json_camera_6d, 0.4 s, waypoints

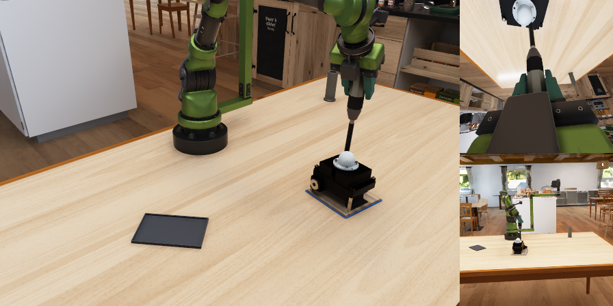R 285 -140 856, 31 54 78, -81 -28 51, 36. Camera 553, 0 -88 -48
{"arm": {"position": [0.285, -0.140, 0.856], "rotation": [-0.491, 0.796, -0.353, -0.814, -0.275, 0.511], "gripper": 0.036}}

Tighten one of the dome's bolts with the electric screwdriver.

{"arm": {"position": [0.284, -0.135, 0.860], "rotation": [-0.493, 0.796, -0.352, -0.814, -0.278, 0.510], "gripper": 0.000}}
